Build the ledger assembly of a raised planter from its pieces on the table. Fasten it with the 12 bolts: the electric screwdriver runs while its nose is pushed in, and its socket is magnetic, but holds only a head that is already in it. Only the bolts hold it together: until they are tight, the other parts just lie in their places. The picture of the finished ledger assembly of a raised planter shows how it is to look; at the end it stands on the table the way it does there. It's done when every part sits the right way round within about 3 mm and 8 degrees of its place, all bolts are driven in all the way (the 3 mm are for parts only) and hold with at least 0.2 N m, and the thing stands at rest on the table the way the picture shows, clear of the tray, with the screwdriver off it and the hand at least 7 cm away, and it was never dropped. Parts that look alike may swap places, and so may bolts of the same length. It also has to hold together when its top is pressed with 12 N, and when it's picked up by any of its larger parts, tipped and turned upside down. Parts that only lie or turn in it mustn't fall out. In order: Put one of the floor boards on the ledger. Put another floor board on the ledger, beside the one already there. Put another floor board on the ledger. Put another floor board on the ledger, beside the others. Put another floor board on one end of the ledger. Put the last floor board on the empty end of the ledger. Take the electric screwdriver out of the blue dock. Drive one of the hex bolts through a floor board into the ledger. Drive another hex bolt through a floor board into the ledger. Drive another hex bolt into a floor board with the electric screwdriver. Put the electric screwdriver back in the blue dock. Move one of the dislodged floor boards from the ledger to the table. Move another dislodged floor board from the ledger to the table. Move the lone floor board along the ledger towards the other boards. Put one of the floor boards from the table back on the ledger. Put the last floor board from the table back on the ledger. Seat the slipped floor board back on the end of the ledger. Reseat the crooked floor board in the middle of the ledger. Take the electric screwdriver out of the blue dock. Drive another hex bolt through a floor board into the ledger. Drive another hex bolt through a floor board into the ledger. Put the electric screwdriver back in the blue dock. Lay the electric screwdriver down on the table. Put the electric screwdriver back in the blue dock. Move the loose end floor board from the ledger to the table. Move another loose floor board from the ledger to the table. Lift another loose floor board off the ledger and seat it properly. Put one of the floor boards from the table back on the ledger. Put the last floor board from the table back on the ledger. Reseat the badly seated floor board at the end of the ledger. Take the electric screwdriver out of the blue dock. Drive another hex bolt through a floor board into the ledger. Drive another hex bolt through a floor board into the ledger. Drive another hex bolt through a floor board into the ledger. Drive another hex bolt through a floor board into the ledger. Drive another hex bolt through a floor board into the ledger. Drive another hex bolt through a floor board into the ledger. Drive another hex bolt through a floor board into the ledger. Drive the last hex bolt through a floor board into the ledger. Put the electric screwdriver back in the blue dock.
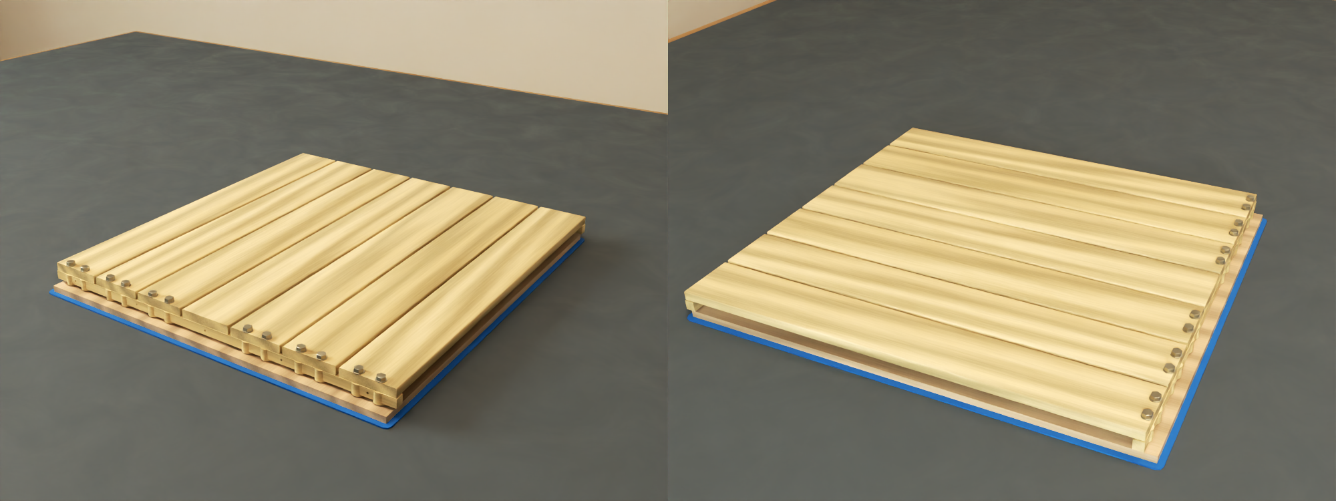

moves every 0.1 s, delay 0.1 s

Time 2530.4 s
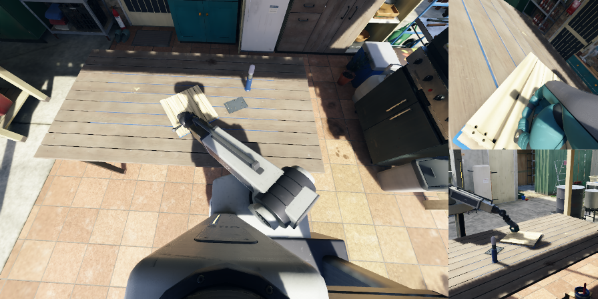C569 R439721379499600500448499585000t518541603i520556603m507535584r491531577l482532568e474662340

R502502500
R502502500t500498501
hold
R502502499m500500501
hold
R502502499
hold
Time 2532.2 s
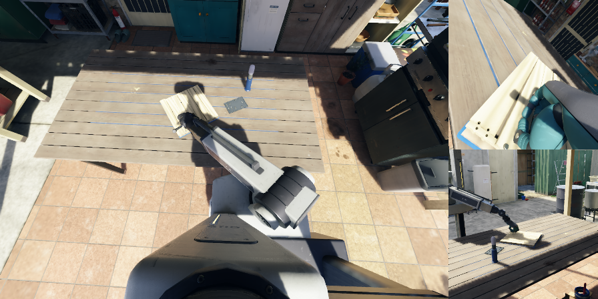C569 R440721378499600500448499585000t518540603i520556603m507535585r491531577l482532568e474662339

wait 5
R502501500
R501499501
R501496502
R501493502
R501491501i500501500m500501502r500501501l500501502
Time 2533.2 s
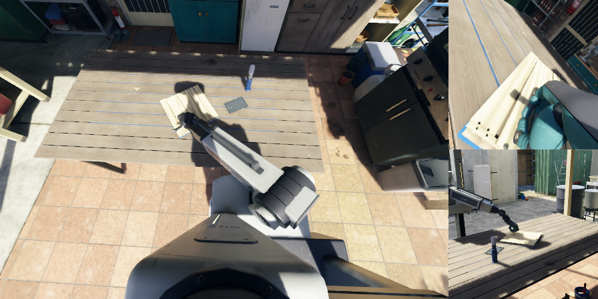C569 R440720378499600500448500585000t518539604i519557603m507535585r491531577l482532568e475660339

R501490500
R501490500
R500490501l500500501
R500491501
hold
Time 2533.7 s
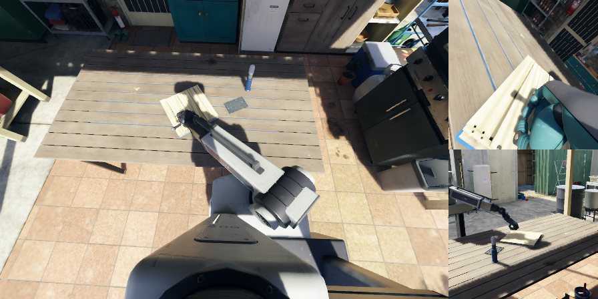C569 R440715378499600500448500585000t518539604i519558603m507536587r491532578l482533570e475656339

hold
hold
hold
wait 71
R500494500
R500484499
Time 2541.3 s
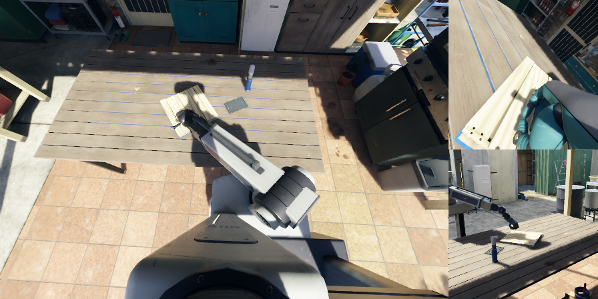C569 R440713377499600500448499585000t518539604i519558603m507536587r491532578l482532570e475655339

R501476499
R501473500
R501479501
R501490501
hold
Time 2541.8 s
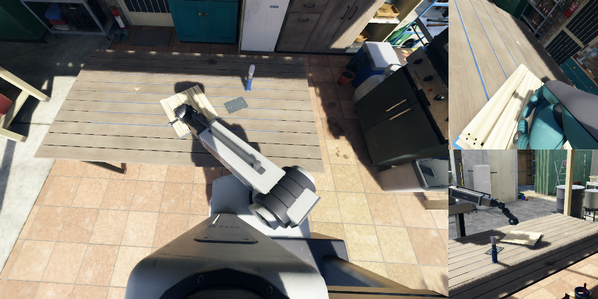C569 R440703377499600500448499585000t518539604i519558603m507536587r491532578l482532570e475646338

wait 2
Rt500499501i499501502
Rt500493507i498508509m499504508r500500502l501500501
Rt500480515i498524517m498519525r499507520l499502509
Rt499464517i499537514m497540534r496533540l496518528
Rt499463511i503535506m498558527r496562539l491547533
